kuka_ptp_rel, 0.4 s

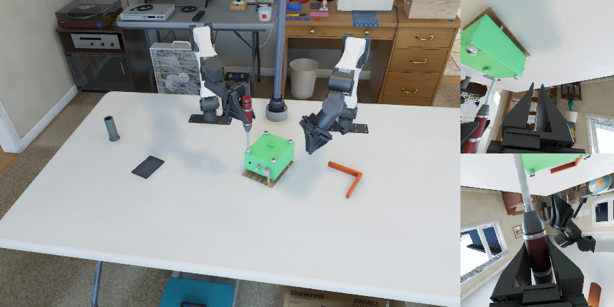R joints 21 -13 117 5 53 -10, 400 -65 253, 49 83 -26, -86 51 2, 33. L joints 14 8 91 50 62 -38, 435 147 161, 32 -56 -76, 87 50 0, 14. Camera 1448 96 979, -75 -17 -64, -18 98 -5

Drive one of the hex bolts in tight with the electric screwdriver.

R: PTP_REL {A1 -0.19, A2 -0.05, A3 0.26, A4 -0.34, A5 -0.30, A6 0.12}
R: GRIP(23.4)
